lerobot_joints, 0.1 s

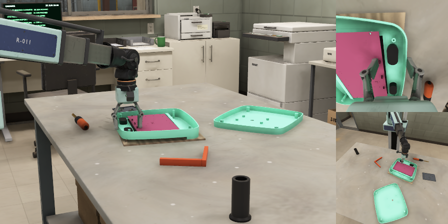R joints -29 77 85 85 -1 -77 -51, 587 290 41, 0 0 -100, -98 18 0, 69. Torso joints 675. Base. Camera 56 -1239 473, 40 89 -23, 91 -41 -1
{"j1.pos": -28.8, "j2.pos": 77.4, "j3.pos": 84.5, "j4.pos": 84.5, "j5.pos": -1.0, "j6.pos": -77.4, "j7.pos": -50.6, "grip.pos": 71, "t1.pos": 675.0, "forward.pos": 0.0, "left.pos": 0.0, "turn_left.pos": 0.0}

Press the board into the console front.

{"j1.pos": -28.8, "j2.pos": 77.4, "j3.pos": 84.6, "j4.pos": 84.6, "j5.pos": -1.0, "j6.pos": -77.4, "j7.pos": -50.1, "grip.pos": 61, "t1.pos": 675.0, "forward.pos": 0.0, "left.pos": 0.1, "turn_left.pos": 0.0}
